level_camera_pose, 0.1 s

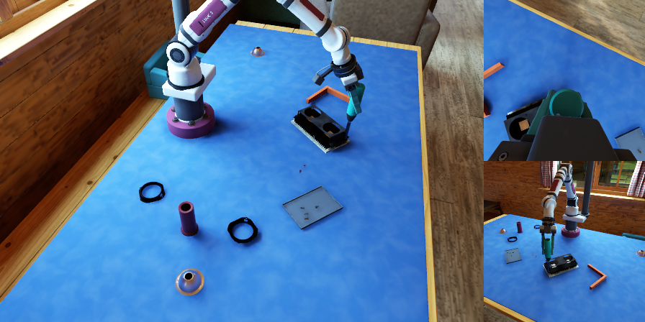R 356 653 902, 43 90 3, 7 0 -100, 34. Camera 814, 0 71 71, 100 0 0
R589663476543590503507500400034

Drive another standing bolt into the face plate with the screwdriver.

R589664476543590503507500400000
